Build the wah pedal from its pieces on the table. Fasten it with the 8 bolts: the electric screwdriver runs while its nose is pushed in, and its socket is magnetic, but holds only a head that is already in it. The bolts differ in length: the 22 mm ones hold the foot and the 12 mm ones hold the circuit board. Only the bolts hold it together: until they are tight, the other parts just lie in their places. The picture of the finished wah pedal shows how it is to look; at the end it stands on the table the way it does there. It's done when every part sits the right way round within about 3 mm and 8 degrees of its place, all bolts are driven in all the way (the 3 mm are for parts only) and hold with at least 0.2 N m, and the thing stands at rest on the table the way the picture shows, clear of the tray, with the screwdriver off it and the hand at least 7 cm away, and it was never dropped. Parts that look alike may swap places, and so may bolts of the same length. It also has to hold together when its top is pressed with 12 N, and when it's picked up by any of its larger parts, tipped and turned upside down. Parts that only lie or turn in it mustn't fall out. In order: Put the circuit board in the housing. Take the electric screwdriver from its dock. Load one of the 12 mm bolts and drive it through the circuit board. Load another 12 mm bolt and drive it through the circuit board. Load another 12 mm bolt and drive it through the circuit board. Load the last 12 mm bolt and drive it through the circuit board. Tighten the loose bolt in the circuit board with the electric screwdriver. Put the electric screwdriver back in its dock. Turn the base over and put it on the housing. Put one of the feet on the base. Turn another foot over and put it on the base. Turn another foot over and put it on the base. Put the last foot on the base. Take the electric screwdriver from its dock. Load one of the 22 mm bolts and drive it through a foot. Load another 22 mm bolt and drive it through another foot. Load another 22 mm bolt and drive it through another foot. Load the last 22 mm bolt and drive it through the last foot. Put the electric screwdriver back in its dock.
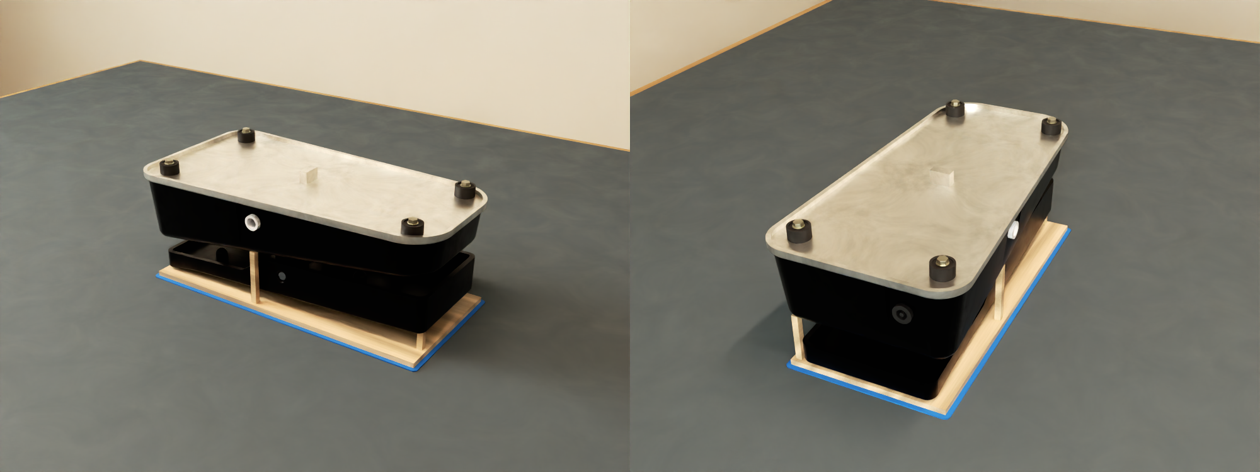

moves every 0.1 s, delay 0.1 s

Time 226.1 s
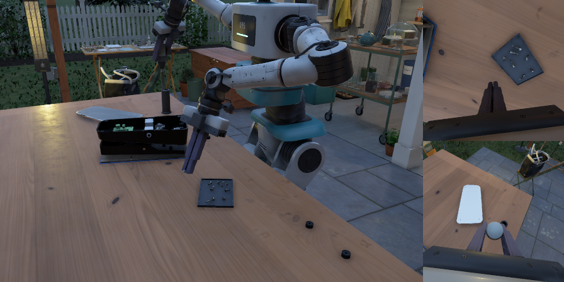C522 R445565629462584538565495576037e475497677 L481617474463590477577516438003e565538447

R503492448501479499500e492486465 L473482532484515520500e477512504
R503492448501480498500 L475482535483515521500
R503492449501480498500 L478481536482514521500
R503493451500481498500 L483481536482513521500
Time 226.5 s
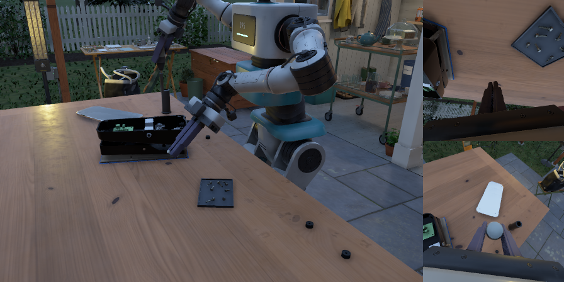C522 R446562603453584525534491594037e470491658 L468609490429563469551517416003e552547450

R504492450500481499500 L488479532483511521500
R506491447500481499500e499493468 L492478527483509520500
R507491446500481498500 L495479522484507518500
R505491447499481498500 L499482517486506516500
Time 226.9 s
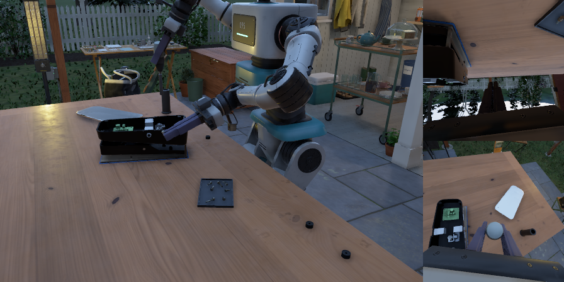C522 R448559583450585513509490599037e469489647 L464601502412535469536508407003e545555454

R505490448499482498500 L501488511491503511500
R507489446499482499500
R508490446499482499500
R509491446498481498500e503501472 L499499499
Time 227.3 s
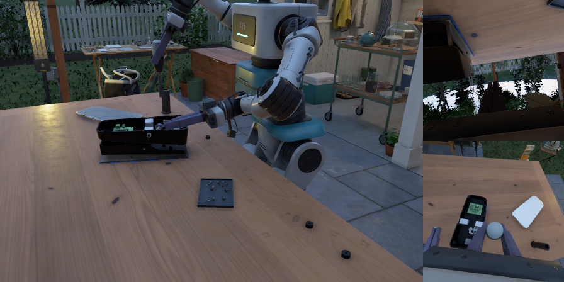C522 R451555557451587498478490597037e468490630 L464596507406516470530500405003e541560458

R509492446498481498500 L499499500500501500500
R508492445498481499500
R508494445497480499500
R509496446496479499500
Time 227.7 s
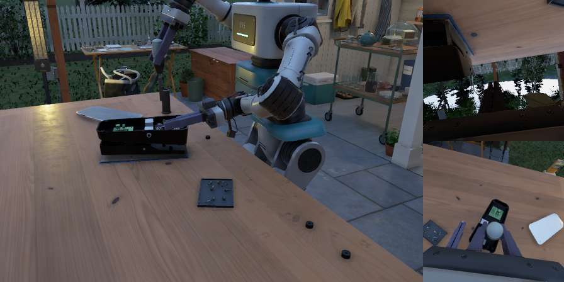C522 R454552536456588485454492589037e470491620 L464596507406516471530500404003e541560457

R509498451496480499500
R509499455496480499500
R510500460496481500500
R511500466496484500500
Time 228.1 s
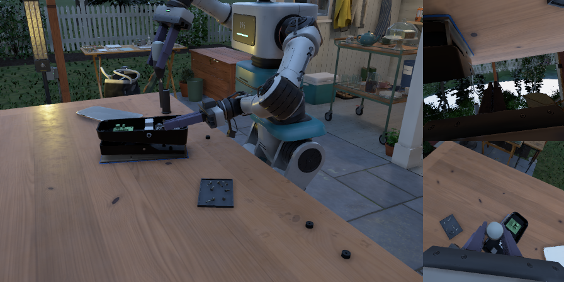C522 R458552514465588468429497571037e470497609 L464596507406516471530500404003e541560457

R508499478497489500500
R503498491
R500499499499499500500
hold
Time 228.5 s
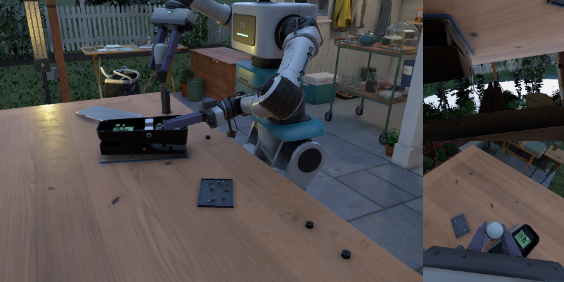C522 R462552503471587460418500558037e471500605 L464596507406516471529500404003e541560457

hold
R500499501
hold
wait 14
R500502500
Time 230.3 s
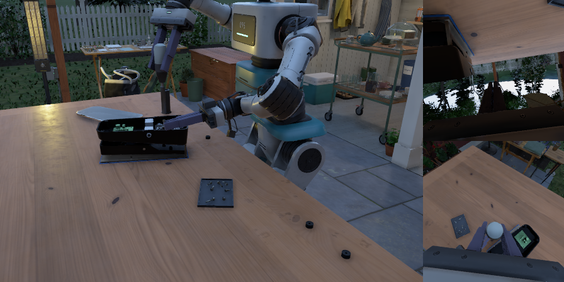C522 R462552504471587459419500558037e470500606 L464596507406516471529500404003e541560457

R500506499
R500509499
R499510500
R499508501
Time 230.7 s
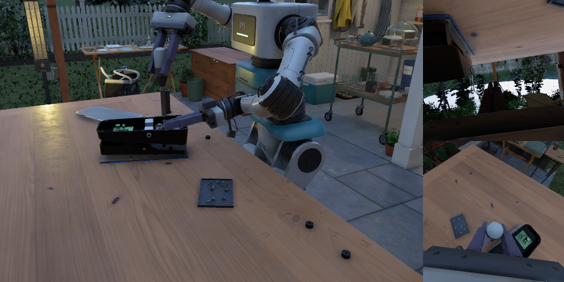C522 R461556503471587459418500558037e470502605 L464596507406516471529500404003e541560457

R499505501
R500503500
R500504500
R500505500
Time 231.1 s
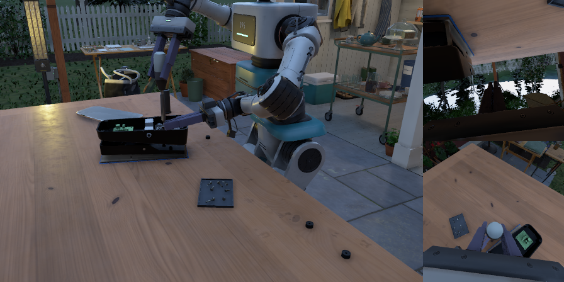C522 R461558503471587459418500558037e469502605 L464596507406516471529500404003e541560457

R500505501 L500498500
R499505500
hold
hold
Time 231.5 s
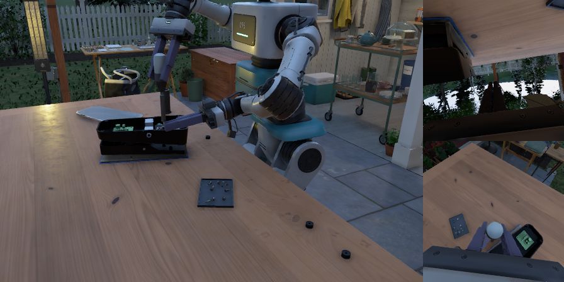C522 R461559503472587459419501558037e469503606 L464596507406517471529500404003e542560457

R502503500
hold
R501503501
hold
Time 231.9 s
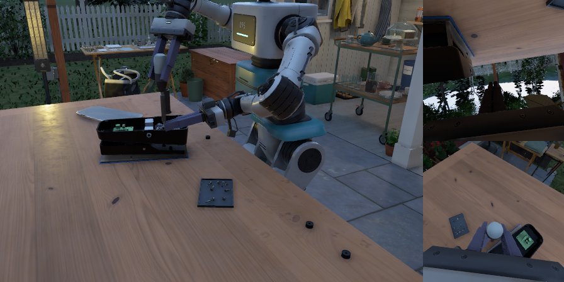C522 R461559503472587459418500558037e469503605 L464596507406517471530500404002e542559457

R499503500 L500497500499500502500
R499503499 L500498500498499505500
R500504499 L500498500497500509500
R500505500 L500498500496500511500
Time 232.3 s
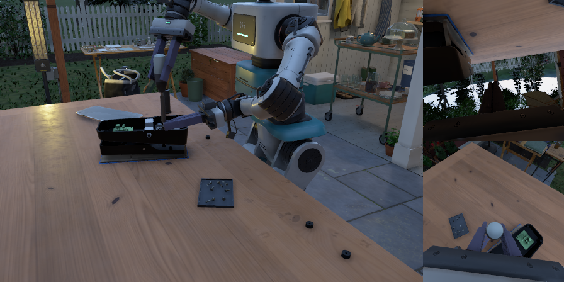C522 R461559503472587460418500558037e469503605 L463596507405512470530500405002e541560458

L500497500496500511500e504514505
R500504501 L500497500497500507500
hold
hold
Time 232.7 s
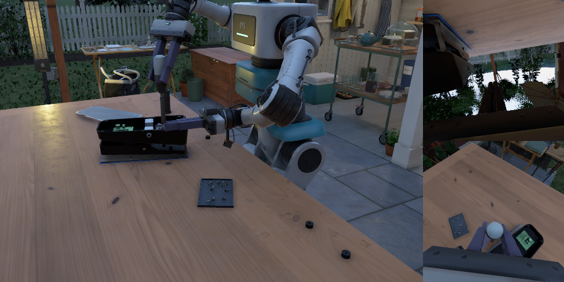C522 R461560503471587459418500558037e469504606 L463596507404500470530499404002e542565459

hold
R501500501
R501498500
L500498501
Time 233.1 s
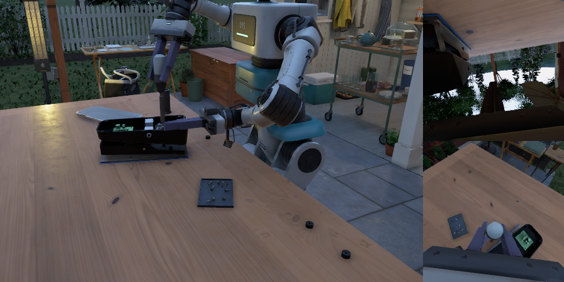C522 R461559504470587459419499558037e469503605 L463595507405500470530499405000e542565459

R500499500500500500500 L500500500500500500500
hold
hold
hold
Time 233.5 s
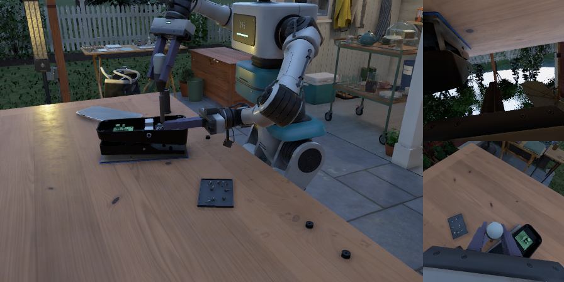C522 R461559504470587460419499558037e469503605 L463595507405500470530499405000e542565459

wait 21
L500500500500500500514
hold
hold
hold
hold
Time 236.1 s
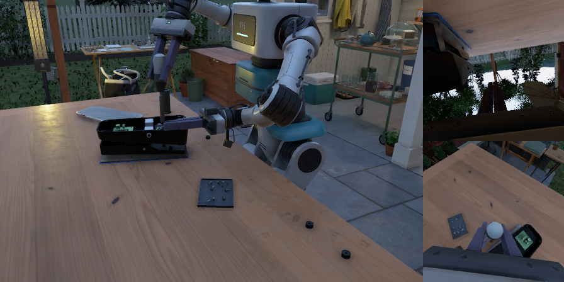C522 R461559504470587460419499558037e469503605 L463595507405500470530499405014e542565459

L502500500
R500497501 L504500501
R500495501 L506501502
R500493501 L508501502
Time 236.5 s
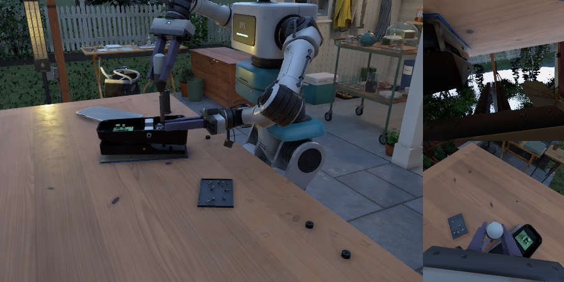C522 R461559504470587460419499558037e469503605 L464595507405500470530499405014e543565459

R497494502499501500500 L510503500503501498500
R493495503499502499500 L511506497505501495500
R485497505499503499500 L510510492508502492500
R478498509498505499500 L508512487511502489500
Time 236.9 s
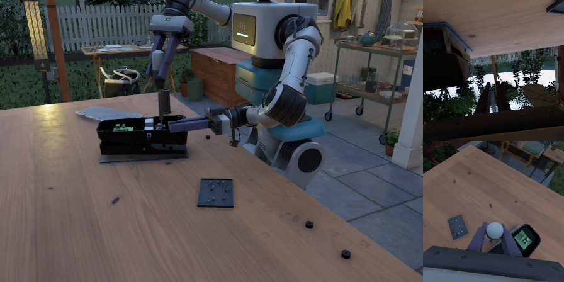C522 R459557504470586459419500559037e469502607 L468597507404505471529502404014e546564458

R469501513498506499500 L508515480514502485500
R464505515498506498500 L508518476516501482500
R459507517499506499500 L509519472516499481500
R456507519500506500500 L510518470516497480500
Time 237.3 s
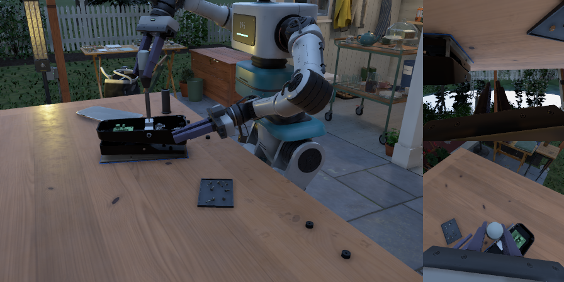C522 R447558509469586459424504565037e465505612 L472604499408530477528515405014e559552450

R456506518501505500500 L512515469516494481500
R459507517501504500500 L515514469514492481500
R463510516502504501500 L516514469513491481500
R468514515502503502500 L516512471513489482500
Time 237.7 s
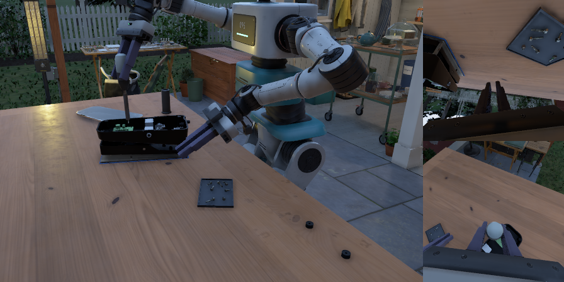C522 R428561517467586462430504571037e462509617 L477611485422560480542526413014e575539447

R476516512502502501500 L517512472512487482500
R482517510501502501500 L518513472511485482500
R490516506 L520513473511483483500
R497515502 L522513475511482484500
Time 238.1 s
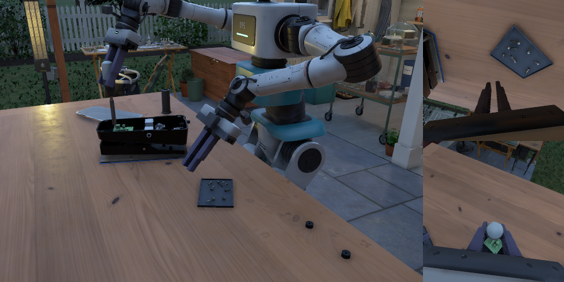C522 R416568523464587466432501574037e461513619 L484616472445581481564526428014e580535447

R500509501 L523512479511481484500
R500503501501500500500 L524511484511480485500
R500499500 L524509489510479486500
L525509492510479487500
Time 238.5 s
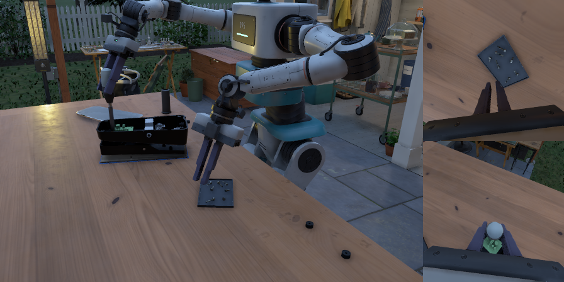C522 R415573524464587466432500574037e460515619 L493621463471594484586519453014e579534447

L523508495510480488500
L521506499509480490500
L519506502508482491500
L517506502507485492500
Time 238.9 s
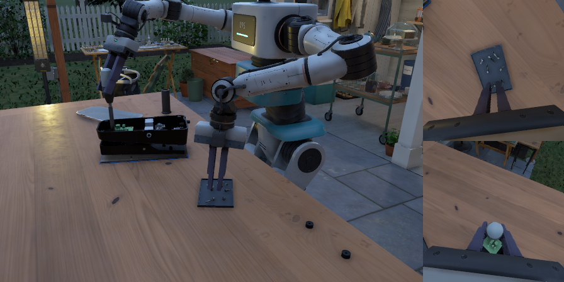C522 R415573523464587467432500574037e460515619 L504625461494600494599506488014e578534447

L511504501505490495500e499497500
hold
L501500501500499500500
hold
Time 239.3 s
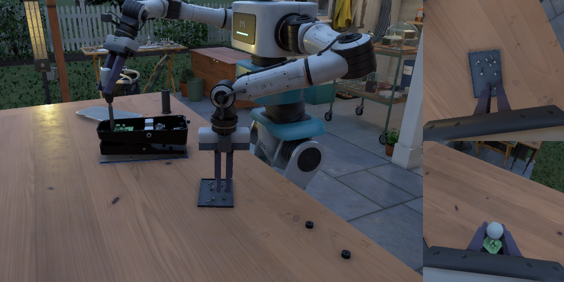C522 R415573523464587467432500574037e460514619 L508626461500600500600500500014e578533447

hold
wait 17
R500500500
R499502500
R499503499
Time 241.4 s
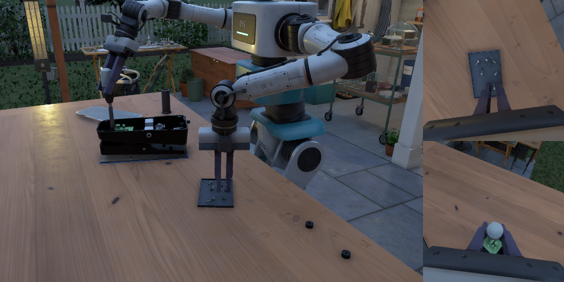C522 R415573523464587467432500574037e460515619 L508626461500600499600500500014e578533447

R500503499
R501504500
R501505501
R501507501
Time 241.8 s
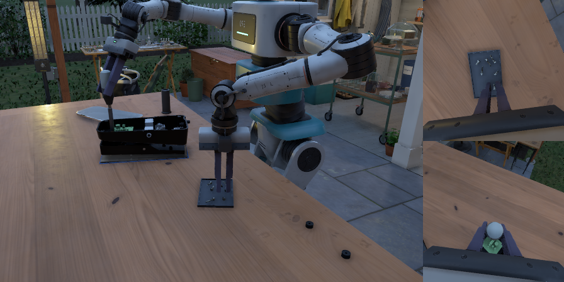C522 R415574523463587467432500574037e460515618 L508626461500600499600500500014e578533447

R500508500
R500508500
hold
hold
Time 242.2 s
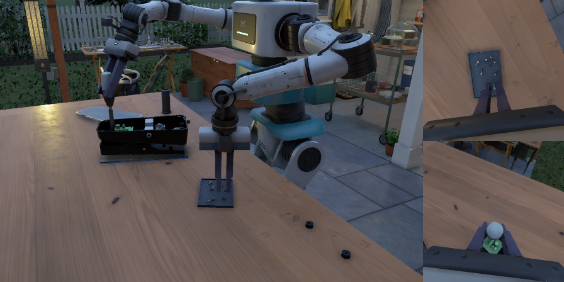C522 R415576523464587467432500574037e460516618 L508626461500600499600500500014e578533447

hold
hold
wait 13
R500504501 L500503499
R500506502 L500506499
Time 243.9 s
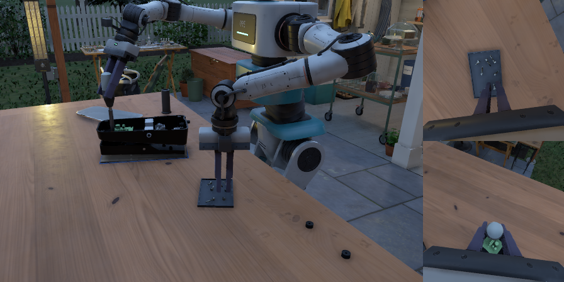C522 R415576523464587466432500574037e460516618 L508626461500600499600500500014e578534447

R500507501 L500509500
R500507501 L500511500
L499510500
L499508500
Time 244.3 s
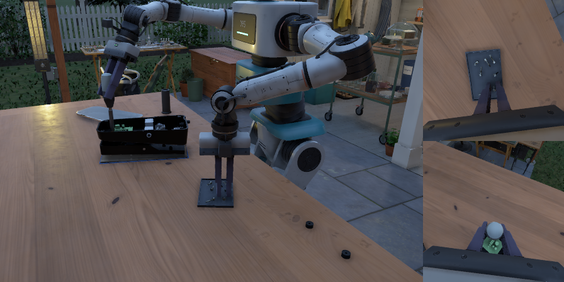C522 R415577523463587466432500574037e460516619 L508631461500600499600500500014e576534447

hold
L500501500
hold
L500500500500500500486
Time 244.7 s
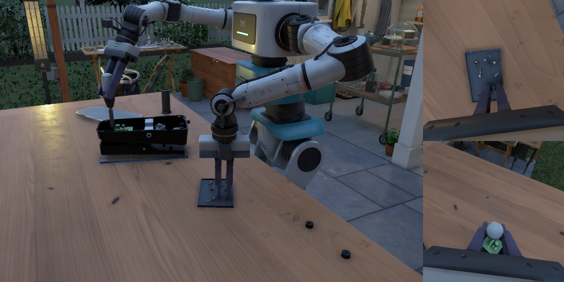C522 R416577523464587466432500574037e460516619 L508631461500600499600500500014e576535447

hold
hold
hold
hold
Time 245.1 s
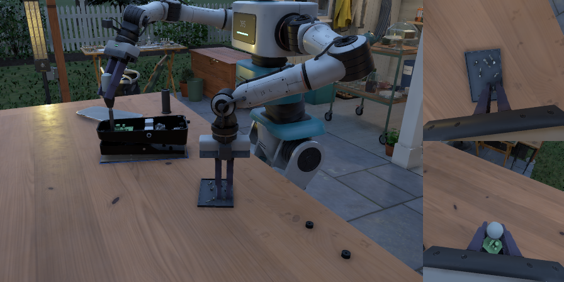C522 R415577523463587467432500574037e460516619 L508631461500600499600500500014e576535447

hold
hold
hold
hold
